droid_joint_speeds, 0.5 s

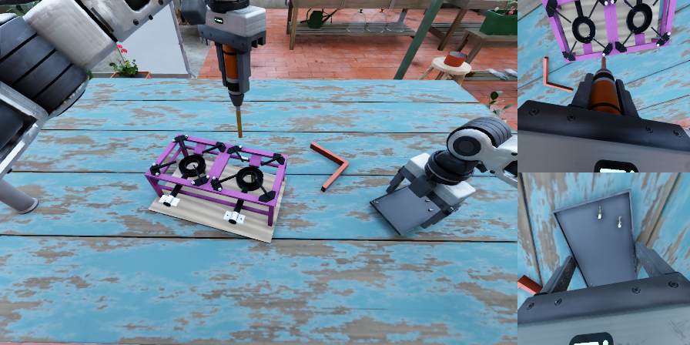R joints 31 68 -41 107 70 -88 -83, 384 -364 37, 0 0 -100, -92 -40 0, 96. L joints 91 9 -65 65 79 -113 16, 519 44 275, 0 0 -100, 62 78 0, 34. Torso joints 368. Base. Head 0 50. Camera 118 -1 476, 64 0 -77, 0 -100 0

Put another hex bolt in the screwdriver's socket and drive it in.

[-0.04, -0.03, -0.05, -0.01, -0.05, 0.06, -0.18, 0.22, 0.00, 0.00, 0.00, 0.00, 0.00, 0.00, 0.00, 0.78, 0.000, 0.000, 0.000, 0.000, 0.00, 0.00]
